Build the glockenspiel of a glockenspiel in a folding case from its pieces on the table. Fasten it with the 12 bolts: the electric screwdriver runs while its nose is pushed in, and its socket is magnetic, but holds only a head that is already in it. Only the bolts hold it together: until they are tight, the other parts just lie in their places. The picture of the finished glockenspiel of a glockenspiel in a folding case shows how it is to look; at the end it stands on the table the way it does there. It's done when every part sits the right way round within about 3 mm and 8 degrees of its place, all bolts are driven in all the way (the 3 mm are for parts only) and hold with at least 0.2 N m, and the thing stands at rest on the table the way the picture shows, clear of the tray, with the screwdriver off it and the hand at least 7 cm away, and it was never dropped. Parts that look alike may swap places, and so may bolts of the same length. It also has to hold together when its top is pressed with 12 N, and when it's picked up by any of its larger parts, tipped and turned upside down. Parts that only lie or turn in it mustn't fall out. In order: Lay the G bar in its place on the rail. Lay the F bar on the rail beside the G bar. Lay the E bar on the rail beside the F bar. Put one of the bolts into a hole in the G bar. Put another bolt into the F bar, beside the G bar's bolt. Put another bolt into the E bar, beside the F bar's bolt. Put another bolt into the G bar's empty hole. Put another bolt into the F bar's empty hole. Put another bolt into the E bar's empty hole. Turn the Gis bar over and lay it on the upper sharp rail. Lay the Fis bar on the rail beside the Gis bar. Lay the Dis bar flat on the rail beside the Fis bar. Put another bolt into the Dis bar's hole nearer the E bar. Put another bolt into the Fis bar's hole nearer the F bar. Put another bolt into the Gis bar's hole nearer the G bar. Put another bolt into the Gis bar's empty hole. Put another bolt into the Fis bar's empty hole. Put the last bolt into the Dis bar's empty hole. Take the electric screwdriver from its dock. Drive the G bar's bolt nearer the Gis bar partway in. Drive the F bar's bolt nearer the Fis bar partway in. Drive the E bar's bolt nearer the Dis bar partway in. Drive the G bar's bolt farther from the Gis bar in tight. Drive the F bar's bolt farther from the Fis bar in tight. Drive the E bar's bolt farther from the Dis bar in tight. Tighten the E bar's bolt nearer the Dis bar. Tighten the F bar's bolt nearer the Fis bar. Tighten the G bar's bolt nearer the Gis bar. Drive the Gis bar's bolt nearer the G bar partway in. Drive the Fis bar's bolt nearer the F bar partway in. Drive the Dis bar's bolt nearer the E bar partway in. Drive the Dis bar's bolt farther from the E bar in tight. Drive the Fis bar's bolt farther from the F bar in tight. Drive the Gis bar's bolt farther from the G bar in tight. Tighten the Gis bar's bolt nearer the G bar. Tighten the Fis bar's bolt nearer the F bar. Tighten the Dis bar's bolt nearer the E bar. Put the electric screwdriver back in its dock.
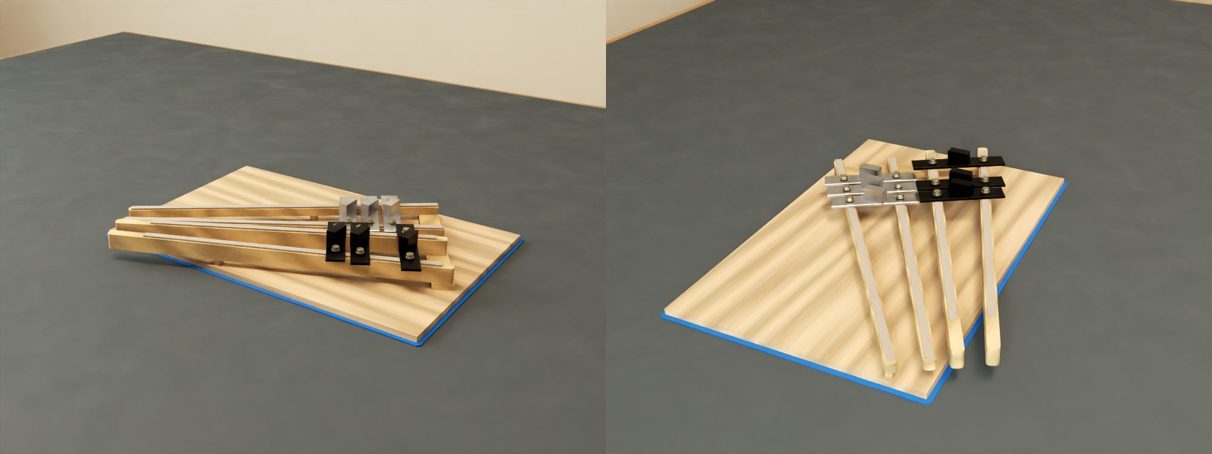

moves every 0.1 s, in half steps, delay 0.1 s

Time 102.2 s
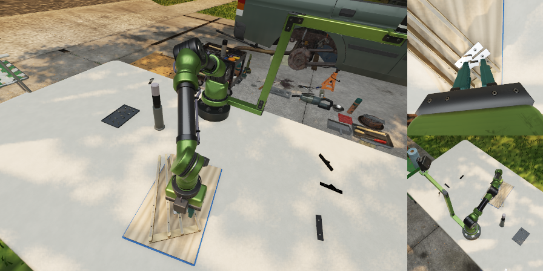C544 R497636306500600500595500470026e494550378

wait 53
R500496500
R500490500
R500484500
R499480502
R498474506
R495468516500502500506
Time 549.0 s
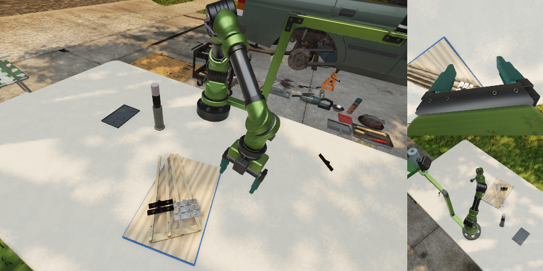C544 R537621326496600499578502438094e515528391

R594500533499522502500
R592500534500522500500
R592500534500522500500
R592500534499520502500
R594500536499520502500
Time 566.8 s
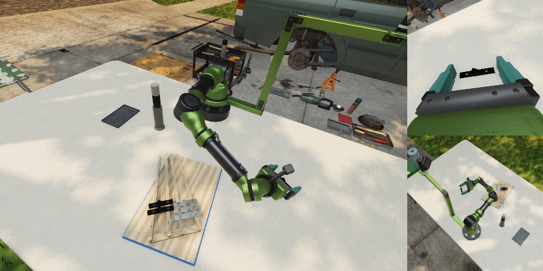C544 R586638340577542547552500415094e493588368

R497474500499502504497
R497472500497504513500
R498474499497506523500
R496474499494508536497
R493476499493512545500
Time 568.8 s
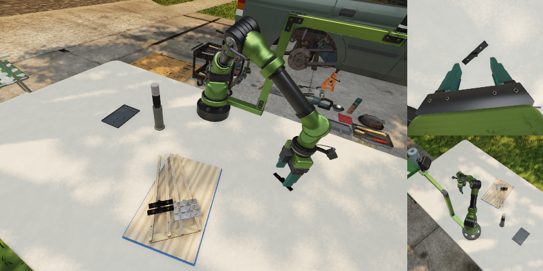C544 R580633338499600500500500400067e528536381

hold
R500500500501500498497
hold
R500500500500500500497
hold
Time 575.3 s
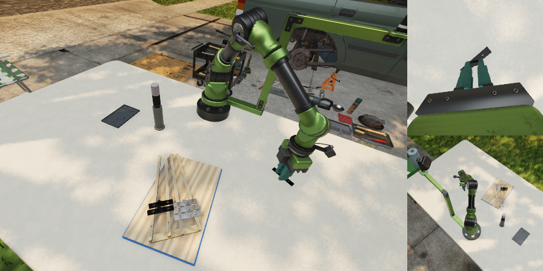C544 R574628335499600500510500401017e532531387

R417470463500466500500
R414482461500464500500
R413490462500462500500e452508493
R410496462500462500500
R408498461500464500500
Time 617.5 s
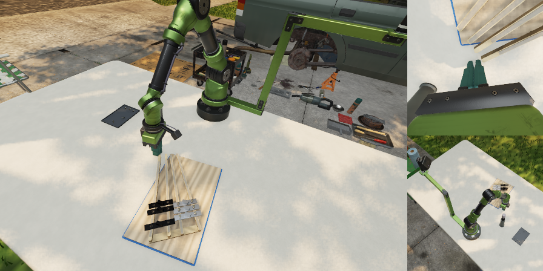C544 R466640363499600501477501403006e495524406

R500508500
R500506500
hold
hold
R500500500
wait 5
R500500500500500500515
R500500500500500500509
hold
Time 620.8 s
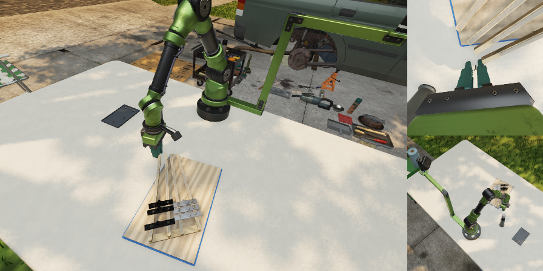C544 R466642363499600501477501403015e495525404

R500468500495504491506
R500452500492506484500
R500436500487506477500
R500422500483508469500
R500412497482510465500
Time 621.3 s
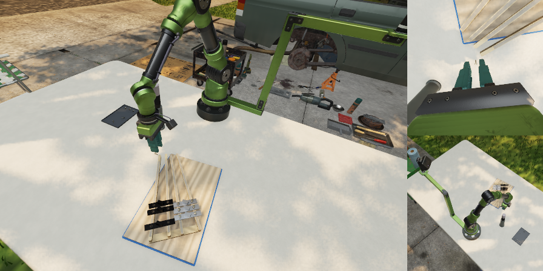C544 R466631363511599494473497404021e495521412

R500408497480512464500
R500406497481512462500
R498406499481510460500
R498412499482510458500
R497422498482510455500
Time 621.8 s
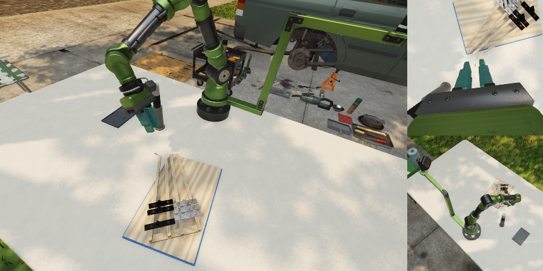C544 R466606363541587474461491408021e494518422

R496432499482510455500
R497446500483508454500
R497462500483508454500
R496482499486508456500
R496506499488506463500
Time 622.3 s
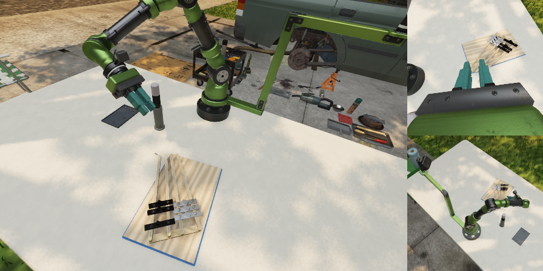C544 R465588363569558456450495414021e485522425

R497534500491502475500
R499558502494502485500
R500580500
R500596503500500497500
R502600501
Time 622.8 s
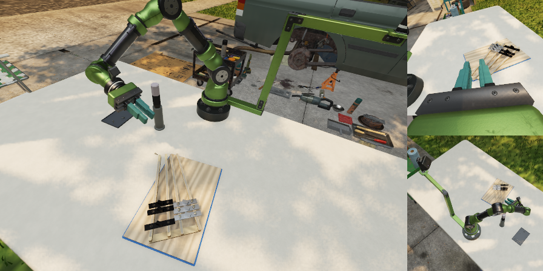C544 R464599363578539451446500416021e473531424

R500600500
R500598500
R499594502
R499580502
R500562500e477540497
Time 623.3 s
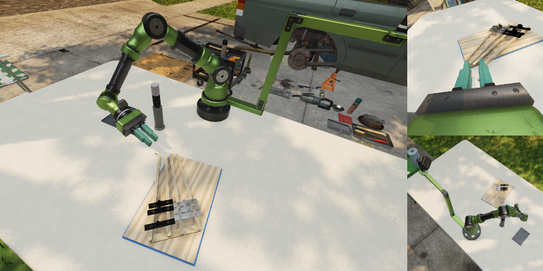C544 R464626363578538451447500415021e461546420

R500542500
R500524500
hold
hold
hold
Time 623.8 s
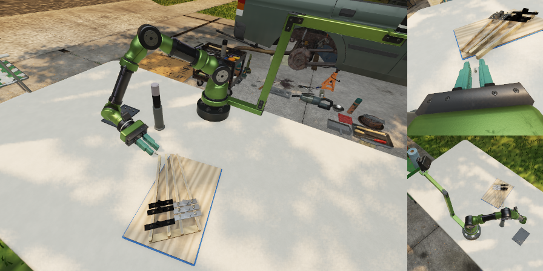C544 R464636363578538451447500415021e457553419

R500500500
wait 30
R500498500
R500496500
R500488500
R498476499
R500458500
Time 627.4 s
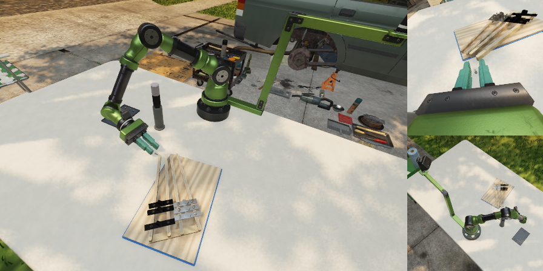C544 R464634363578538451447500415021e458552419

R502440501
R500422500
R498410499
R498402499
R498400499
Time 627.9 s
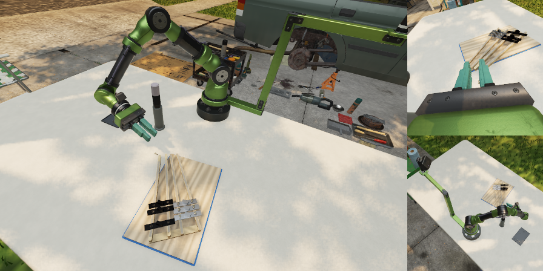C544 R464615363578539451446500416021e465540422

R501402498
R501406498
R501426498500498500500
R501452498500494500500
R500492500500492500500
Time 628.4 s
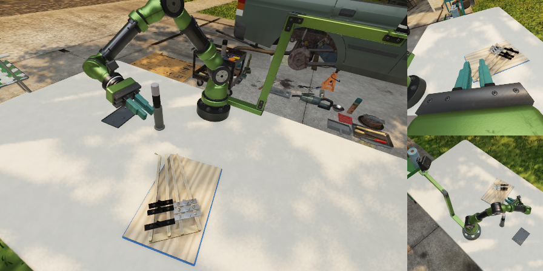C544 R464591362578539452447500415021e475529425

R499534502498492499500
R502566501500492497500
R502582501500494500500
R502590501500494500500
R502594501500494500500
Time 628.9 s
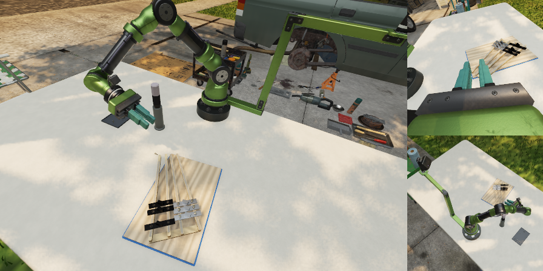C544 R464605363582539457453500411021e469535423

R500594500500494500500
R500592500502494501500
R500584500502494501500
R499574502499496502500
R499556502499498502500
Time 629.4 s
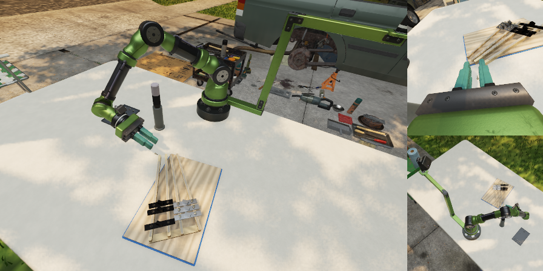C544 R465629363584538462459500409021e460550417

R500536500502498501500
R500518497
hold
R500500500
hold
hold
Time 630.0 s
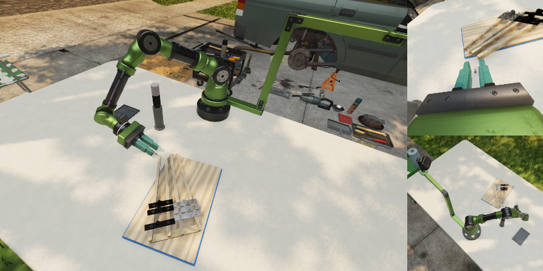C544 R464636363584539463460500408021e457556415

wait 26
R502504501
R503506502
R504508501
R504510501
R502510501
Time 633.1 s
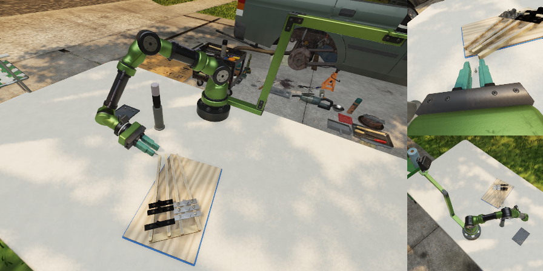C544 R465637363584539463460500408021e457556415

R500508500
R500506500
hold
hold
hold
hold
R500502500500500500500
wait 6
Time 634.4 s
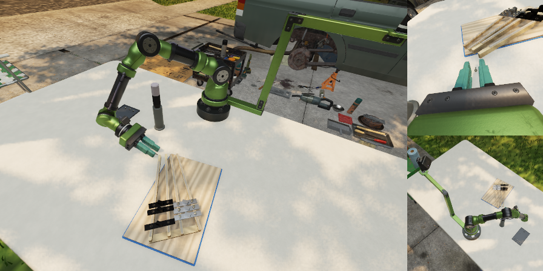C544 R465639363585539463460500408020e456557415

hold
hold
hold
R500502500500500500479
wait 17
R502498501
R502496501
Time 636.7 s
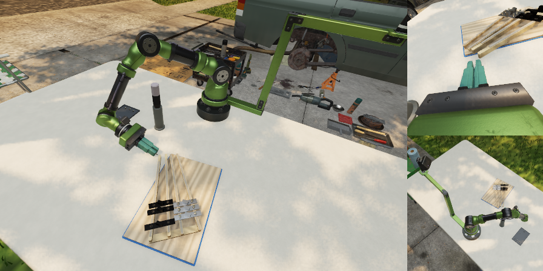C544 R465639363585538463460500408006e456558415

R500488500
R500482500
R502476497500500503500
R502470491502500504500
R506466479504500511500
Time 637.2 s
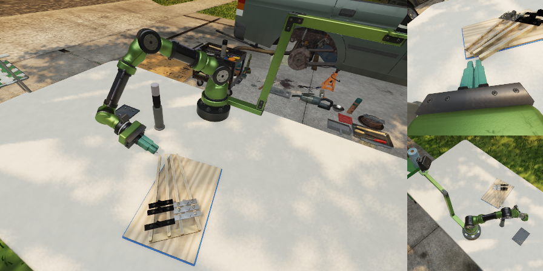C544 R466635363584539463460500408006e458554416

R512464466508500516500
R518462448510498526500
R522464433513498533500
R524468424516500538500
R524476420516502541500
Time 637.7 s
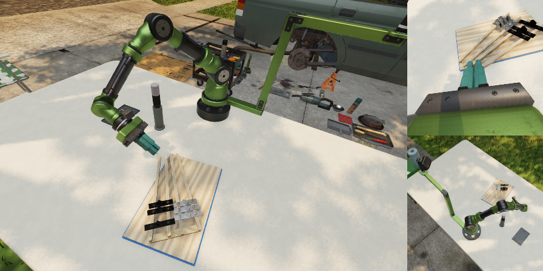C544 R469625352575558468461500408006e469541409

R524484417516500541500
R524494417518500542500
R525500416517500544500
R524502414517500544500
R524504414519500543500
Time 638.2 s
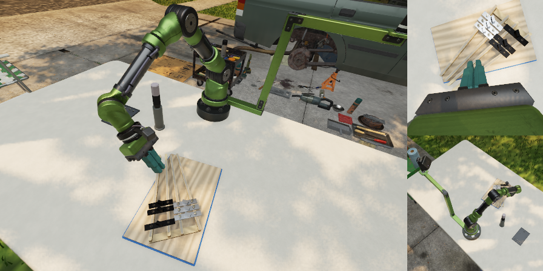C544 R476622329546586480461499408006e488534396

R524506414519500543500
R521510418517500544500
R520512422516500541500
R517514432516498535500
R515518445512498527500
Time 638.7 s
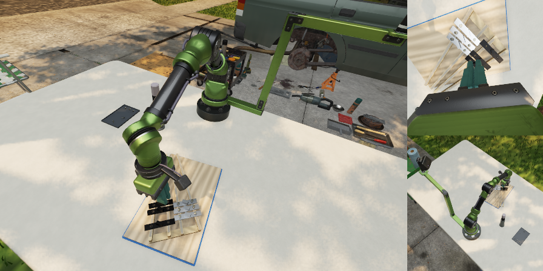C544 R482623306508600496462500408006e505544378

R510518465508500519500
R505518481504500511500
R502514491501500506500
R501510498
hold
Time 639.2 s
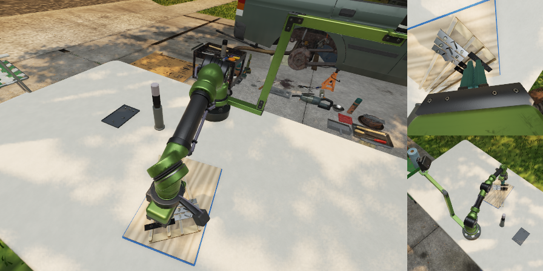C544 R485628297492600503463500407006e511557369

R500502500
hold
hold
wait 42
R503500500
R507502498
